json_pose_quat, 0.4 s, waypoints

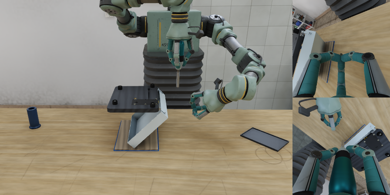R 497 -4 290, -2 2 -100, 25 -97 -2, 22, tips 0 -17 146, 22 10 146, -14 10 146. L 495 64 98, -57 -57 -59, -54 80 -26, 0, tips 0 8 131, 7 -4 132, -6 -4 131. Base. Camera 1416 -90 515, -93 -4 -37, -4 100 -1
{"right": {"position": [0.497, -0.004, 0.290], "rotation": [0.011, -0.992, -0.127, 0.010], "gripper": 0.022, "thumb": [0.000, -0.017, 0.146], "index": [0.022, 0.010, 0.146], "middle": [-0.014, 0.010, 0.146]}, "left": {"position": [0.495, 0.064, 0.098], "rotation": [0.385, 0.206, -0.867, 0.239], "gripper": 0.000, "thumb": [0.000, 0.008, 0.131], "index": [0.007, -0.004, 0.132], "middle": [-0.006, -0.004, 0.131]}, "base": [0.000, 0.000, 0.000]}

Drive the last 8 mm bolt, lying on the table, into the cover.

{"right": {"position": [0.470, 0.054, 0.285], "rotation": [0.009, -0.984, -0.176, 0.008], "gripper": 0.007, "thumb": [0.000, 0.009, 0.130], "index": [-0.012, -0.007, 0.123], "middle": [0.015, -0.008, 0.122]}, "left": {"position": [0.480, 0.070, 0.111], "rotation": [0.512, 0.322, -0.768, 0.210], "thumb": [0.000, 0.006, 0.130], "index": [0.004, -0.003, 0.129], "middle": [-0.004, -0.003, 0.130]}}
